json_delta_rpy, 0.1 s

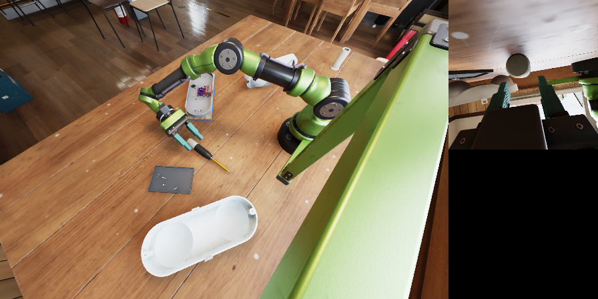R 293 303 50, -88 -1 -47, 1 -100 0, 50. Camera 21 451 527, 30 -36 -88, -77 -64 0

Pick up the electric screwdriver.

{"arm": {"position": {"x": -4.8, "y": -0.8, "z": -4.0}}}
